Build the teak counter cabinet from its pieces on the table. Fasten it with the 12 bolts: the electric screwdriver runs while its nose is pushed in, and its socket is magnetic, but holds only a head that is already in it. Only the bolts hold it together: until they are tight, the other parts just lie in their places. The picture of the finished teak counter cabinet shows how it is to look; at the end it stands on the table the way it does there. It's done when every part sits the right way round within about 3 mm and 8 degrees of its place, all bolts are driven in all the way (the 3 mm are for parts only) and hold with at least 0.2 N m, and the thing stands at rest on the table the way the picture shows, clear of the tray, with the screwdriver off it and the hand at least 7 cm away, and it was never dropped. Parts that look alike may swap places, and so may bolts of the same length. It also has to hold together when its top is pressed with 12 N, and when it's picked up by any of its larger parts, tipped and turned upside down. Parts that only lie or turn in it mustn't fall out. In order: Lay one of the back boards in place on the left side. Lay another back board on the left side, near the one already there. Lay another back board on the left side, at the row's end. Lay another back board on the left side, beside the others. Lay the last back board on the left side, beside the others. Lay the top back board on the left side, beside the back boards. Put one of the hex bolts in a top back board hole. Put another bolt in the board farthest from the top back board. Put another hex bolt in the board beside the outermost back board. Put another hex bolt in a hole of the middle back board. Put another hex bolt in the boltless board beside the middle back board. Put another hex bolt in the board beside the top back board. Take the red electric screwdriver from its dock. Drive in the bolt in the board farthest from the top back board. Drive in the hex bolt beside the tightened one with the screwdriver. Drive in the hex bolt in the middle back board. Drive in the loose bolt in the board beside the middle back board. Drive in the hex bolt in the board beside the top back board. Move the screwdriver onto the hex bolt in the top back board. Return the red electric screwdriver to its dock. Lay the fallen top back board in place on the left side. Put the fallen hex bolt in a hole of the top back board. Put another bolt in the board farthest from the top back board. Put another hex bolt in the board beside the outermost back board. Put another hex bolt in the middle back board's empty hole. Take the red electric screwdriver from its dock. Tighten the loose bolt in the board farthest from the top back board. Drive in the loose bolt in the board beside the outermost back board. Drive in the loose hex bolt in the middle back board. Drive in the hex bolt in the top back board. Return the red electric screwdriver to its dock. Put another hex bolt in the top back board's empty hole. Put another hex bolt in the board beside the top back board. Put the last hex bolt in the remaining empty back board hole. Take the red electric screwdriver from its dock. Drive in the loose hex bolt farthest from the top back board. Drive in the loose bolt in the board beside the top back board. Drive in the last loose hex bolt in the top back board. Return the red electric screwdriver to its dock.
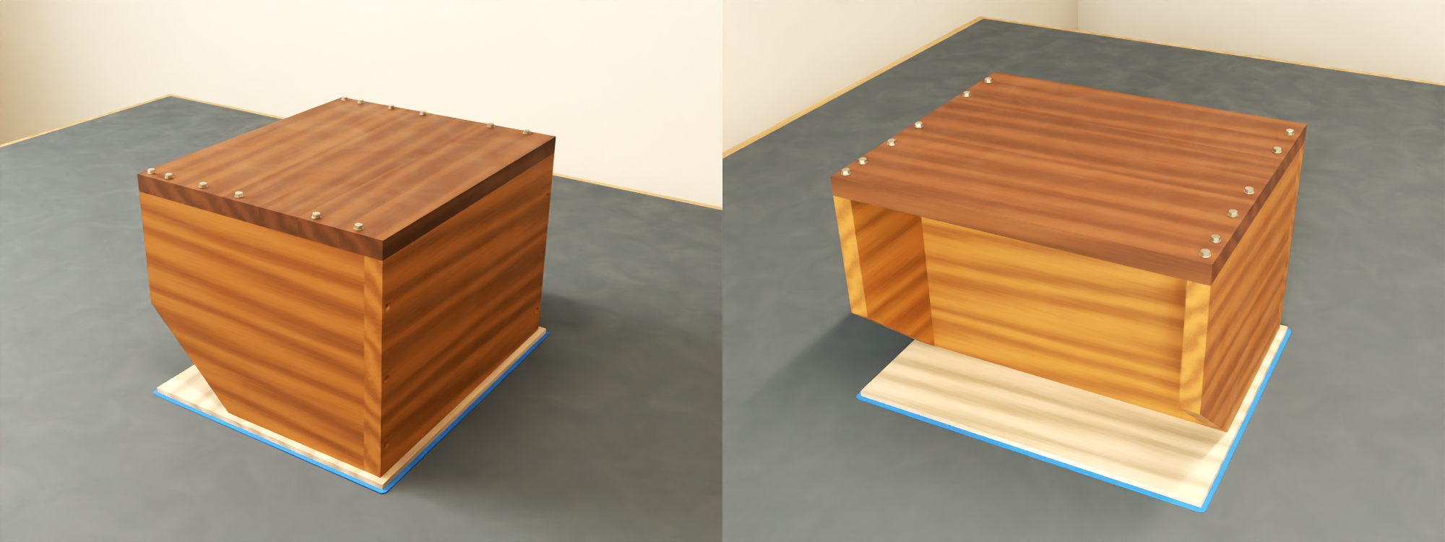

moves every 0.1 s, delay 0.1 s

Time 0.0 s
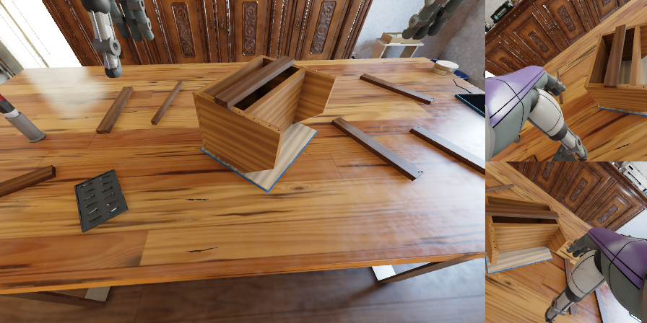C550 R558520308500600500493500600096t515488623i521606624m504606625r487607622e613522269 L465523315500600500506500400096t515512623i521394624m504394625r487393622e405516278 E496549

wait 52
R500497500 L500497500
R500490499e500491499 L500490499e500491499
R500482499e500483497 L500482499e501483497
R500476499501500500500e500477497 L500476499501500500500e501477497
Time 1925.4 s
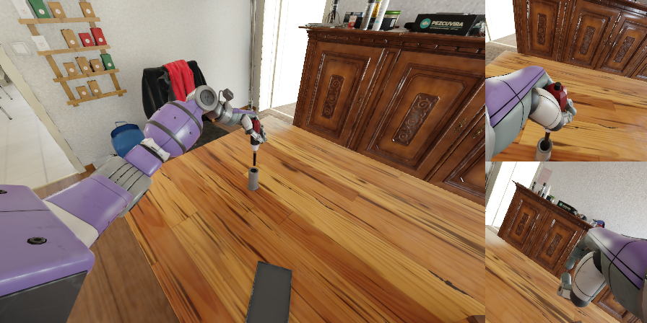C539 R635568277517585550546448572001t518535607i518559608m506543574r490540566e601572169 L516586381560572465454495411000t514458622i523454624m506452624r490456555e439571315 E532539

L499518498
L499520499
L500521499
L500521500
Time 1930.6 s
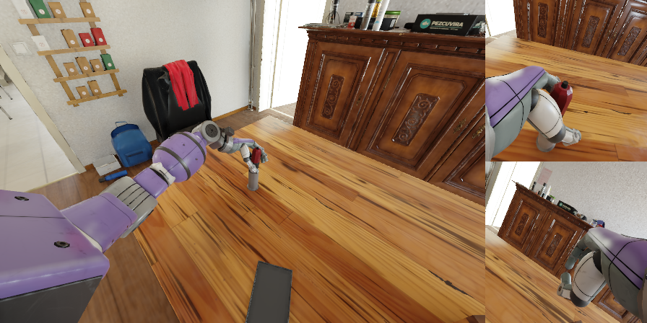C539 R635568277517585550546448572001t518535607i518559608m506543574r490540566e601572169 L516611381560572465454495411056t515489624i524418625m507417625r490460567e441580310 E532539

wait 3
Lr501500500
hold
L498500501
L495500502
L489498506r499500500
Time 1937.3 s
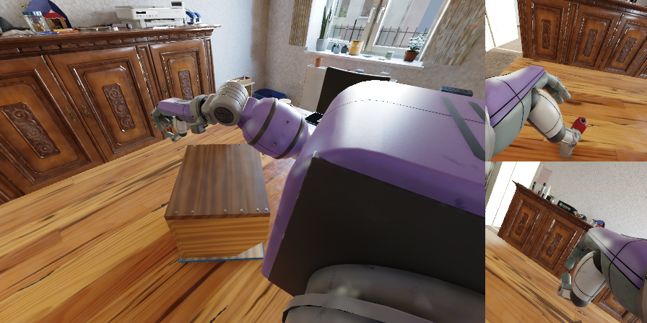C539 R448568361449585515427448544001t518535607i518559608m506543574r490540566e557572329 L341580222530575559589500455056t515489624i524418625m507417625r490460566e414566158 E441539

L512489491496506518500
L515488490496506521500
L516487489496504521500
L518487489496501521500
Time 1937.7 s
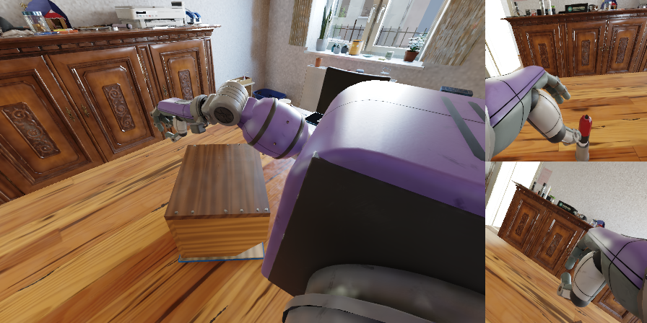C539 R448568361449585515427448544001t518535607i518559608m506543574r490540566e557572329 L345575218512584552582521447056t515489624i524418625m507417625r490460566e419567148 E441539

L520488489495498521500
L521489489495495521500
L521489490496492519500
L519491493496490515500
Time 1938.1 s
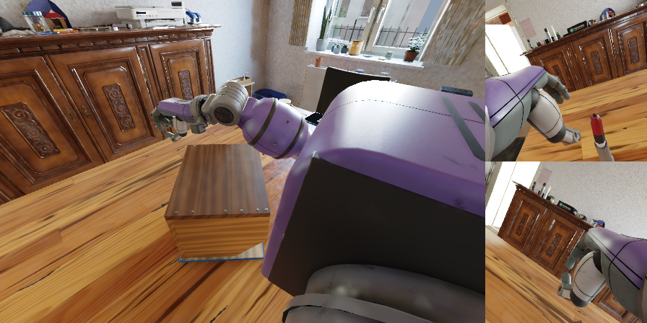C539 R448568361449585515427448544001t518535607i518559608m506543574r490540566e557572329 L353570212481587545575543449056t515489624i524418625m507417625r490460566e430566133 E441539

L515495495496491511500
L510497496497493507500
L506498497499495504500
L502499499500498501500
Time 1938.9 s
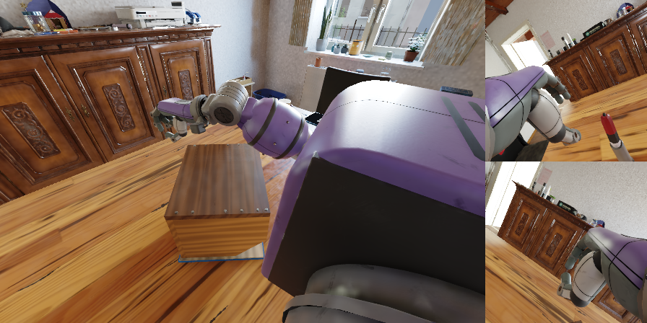C539 R448568361449585515427448544001t518535607i518559608m506543574r490540566e557572329 L358568210462584537574552457056t515489624i524418625m507417625r490460566e438569128 E441539

hold
hold
hold
hold
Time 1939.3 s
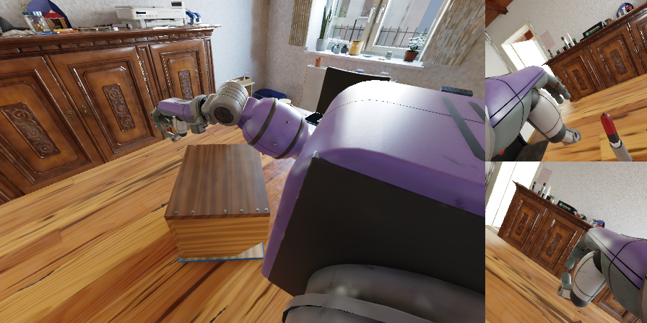C539 R448568361449585515427448544001t518535607i518559608m506543574r490540566e557572329 L358568210462585537574552457056t515489624i524418625m507417625r490460566e438569128 E441539

hold
hold
hold
hold
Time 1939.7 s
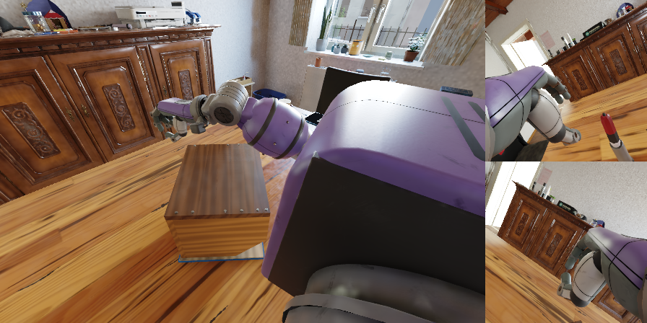C539 R448568361449585515427448544001t518535607i518559608m506543574r490540566e557572329 L358568210462585537574552457056t515489624i524418625m507417625r490460566e438569128 E441539

done
